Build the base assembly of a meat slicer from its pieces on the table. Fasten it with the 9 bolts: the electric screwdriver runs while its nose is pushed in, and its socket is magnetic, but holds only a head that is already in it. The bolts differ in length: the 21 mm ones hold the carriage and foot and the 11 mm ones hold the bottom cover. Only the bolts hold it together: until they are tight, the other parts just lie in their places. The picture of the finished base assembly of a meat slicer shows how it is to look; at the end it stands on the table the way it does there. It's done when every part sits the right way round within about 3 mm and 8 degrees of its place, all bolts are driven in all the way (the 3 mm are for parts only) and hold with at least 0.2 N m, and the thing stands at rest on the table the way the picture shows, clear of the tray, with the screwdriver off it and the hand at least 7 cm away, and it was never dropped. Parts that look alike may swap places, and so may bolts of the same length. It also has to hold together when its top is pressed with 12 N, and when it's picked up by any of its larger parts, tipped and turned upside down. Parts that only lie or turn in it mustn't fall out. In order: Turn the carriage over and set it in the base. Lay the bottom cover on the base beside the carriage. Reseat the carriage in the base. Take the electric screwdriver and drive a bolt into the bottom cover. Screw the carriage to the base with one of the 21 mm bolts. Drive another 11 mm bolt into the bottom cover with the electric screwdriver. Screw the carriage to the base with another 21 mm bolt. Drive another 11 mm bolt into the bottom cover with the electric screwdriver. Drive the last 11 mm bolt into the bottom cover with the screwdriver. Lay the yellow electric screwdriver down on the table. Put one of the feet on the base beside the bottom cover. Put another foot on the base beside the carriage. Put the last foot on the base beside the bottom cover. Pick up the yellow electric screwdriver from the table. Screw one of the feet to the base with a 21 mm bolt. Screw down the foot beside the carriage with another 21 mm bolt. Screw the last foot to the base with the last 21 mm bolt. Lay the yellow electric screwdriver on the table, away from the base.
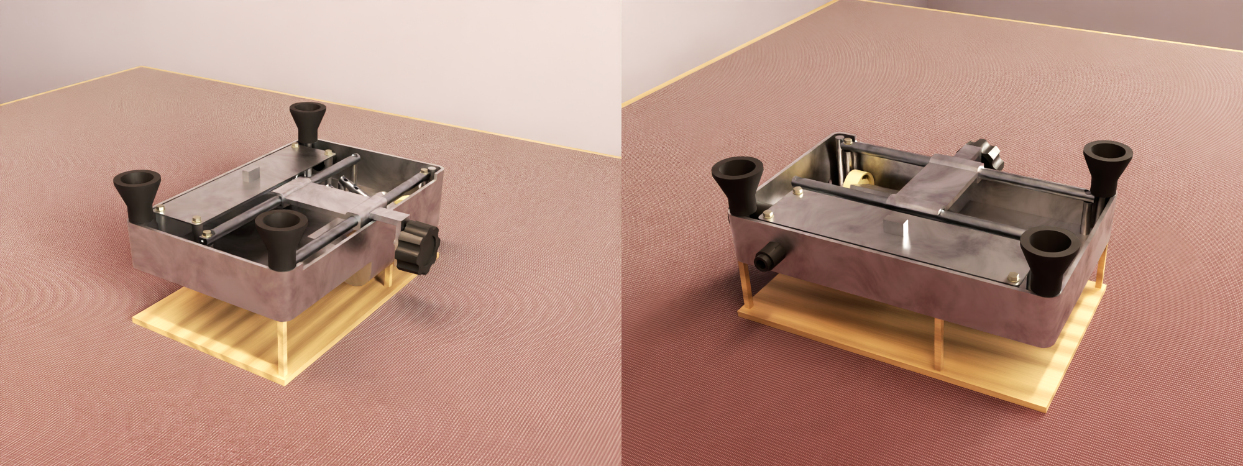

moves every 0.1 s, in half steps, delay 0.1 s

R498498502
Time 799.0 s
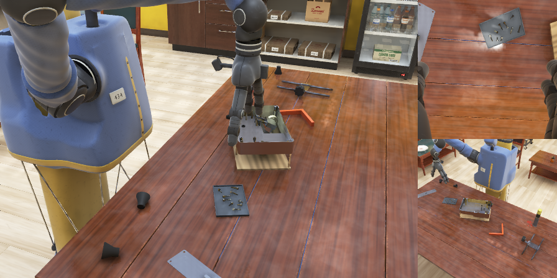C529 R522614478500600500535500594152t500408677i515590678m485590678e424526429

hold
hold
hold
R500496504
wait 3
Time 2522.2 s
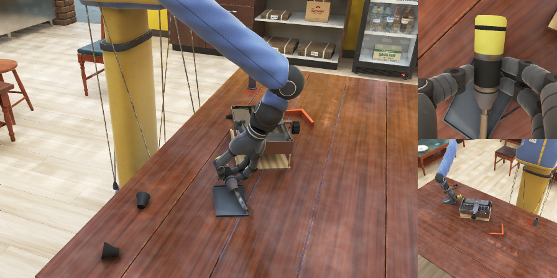C529 R516675509463590521585524546030t500473676i515526678m485526678e464530515

hold
hold
hold
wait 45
Re514500504
hold
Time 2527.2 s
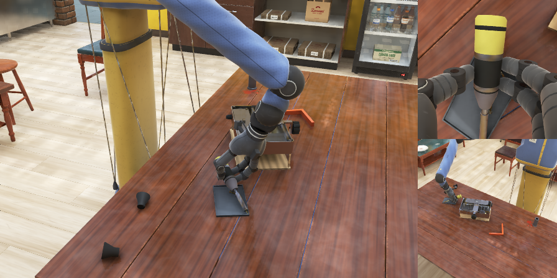C529 R516675509463590521585524546030t500473676i515526678m485526678e464530515

R502496502e518498504
R500496500
hold
hold
hold
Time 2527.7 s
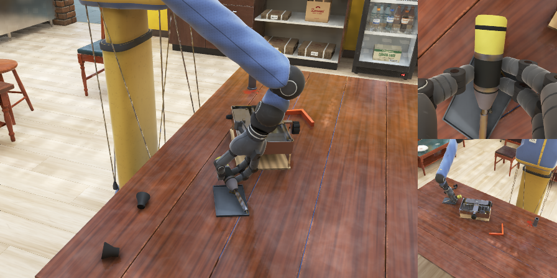C529 R516675509463590521585524546030t500473676i515526678m485526678e466529515

hold
R500494504
hold
hold
hold
hold
hold
hold
Rt500521492
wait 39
R498490506
R496484510e508490500
R490476508502498500500e510478498
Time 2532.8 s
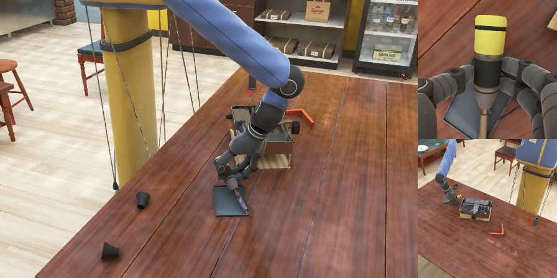C529 R516675510463590521585524546031t500473676i515526678m485526678e466529515

R486468502504500502500e510472496
R482466496506500502500e512472498
R480470492506500502500
R486478494506500502500
R492492500
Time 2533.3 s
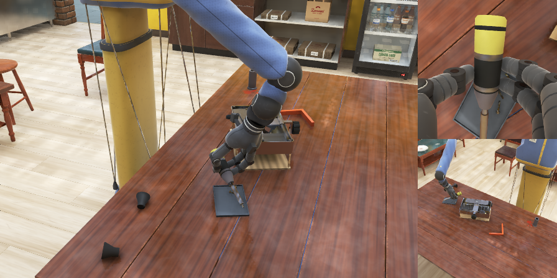C529 R512668509462589525585523547031t500473676i515526678m485526678e465520513

hold
hold
hold
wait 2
R498494502
hold
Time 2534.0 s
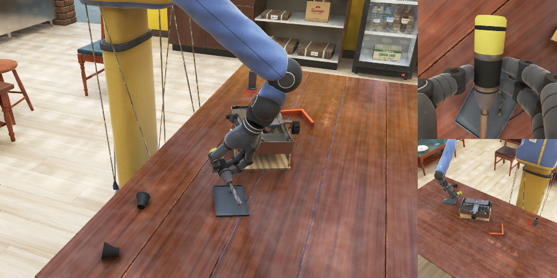C529 R511668509461589526585523548031t500473676i515526678m485526678e465521513

hold
hold
hold
hold
hold
hold
hold
hold
hold
hold
hold
hold
hold
hold
hold
hold
hold
hold
hold
hold
Ri500482494
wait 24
R502482508500504500500
R506462520504508496500
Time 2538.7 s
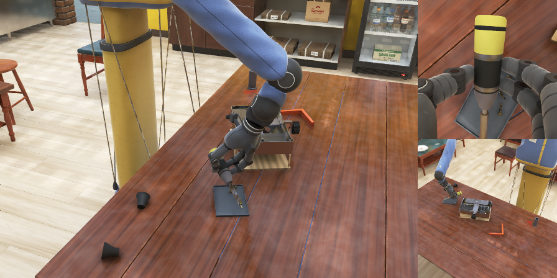C529 R511668509461589526585523548031t500473676i515526678m485526678e465521513

R508440530510512494500e474472488
R504420538514516492500e466452486
R506410546516520492500
R506406550518522490500
R506416556522522490500e440480491
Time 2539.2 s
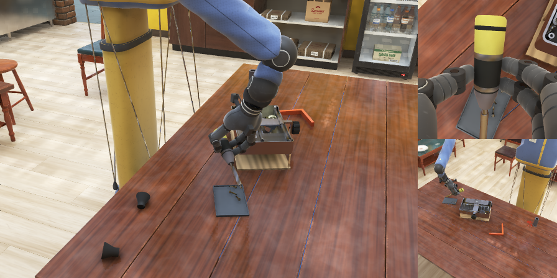C529 R514652517470588537591515538031t500473676i515526678m485526678e454511510

R510416558524524492500
R515420560526524492500
R517424562528524492500
R515428564530524492500
R513432568532524494500
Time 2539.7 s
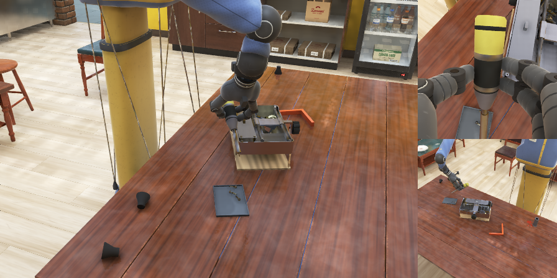C529 R518631533487580559598501520031t500473676i515526678m485526678e436506508

R513440570532524494500
R515448572532522494500
R513454572534520496500
R513458574536520496500
R513464576536518496500
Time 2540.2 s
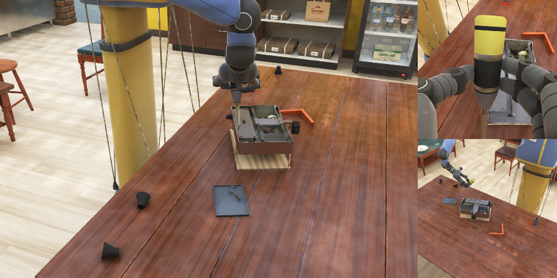C529 R522616551505561579600494499031t500473676i515526678m485526678e422507508

R511470574536516498500
R513476576538514498500
R513482578538512498500
R513492580538510498500
R515504584538508498500
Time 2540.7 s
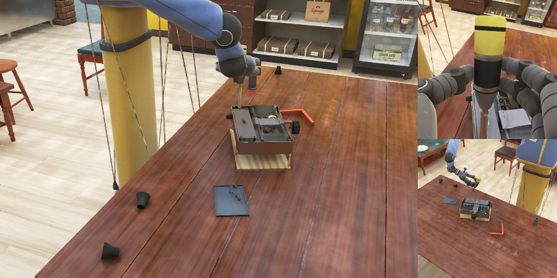C529 R526609571516532593599495484030t500473676i515526678m485526678e415512509

R515518584536506498500
R513530578536504498500e532568506
R507538566532502498500
R496542548522500498500
R488540530512502500500
